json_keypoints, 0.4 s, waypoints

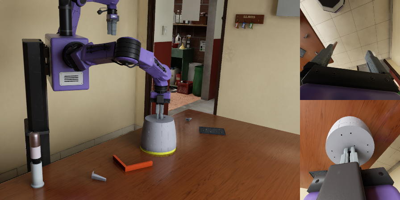R 442 -301 164, 0 -1 -100, -89 45 0, 7. L 405 427 522, 0 0 -100, 0 100 0, 94. Base. Camera -165 -1579 619, 38 89 -26, 92 -39 4
{"right": {"points": [442.7, -299.9, 284.1, 454.5, -307.2, 164.1, 430.1, -295.1, 164.1]}, "left": {"points": [405.1, 427.1, 641.8, 405.0, 483.9, 521.8, 405.0, 369.9, 521.9]}, "base": [0.0, 0.0, 0.000]}

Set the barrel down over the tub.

{"right": {"points": [442.9, -302.6, 282.5, 453.5, -309.0, 162.5, 431.6, -298.5, 162.5]}, "left": {"points": [405.6, 426.8, 642.0, 405.5, 483.7, 522.0, 405.4, 369.7, 522.1]}}
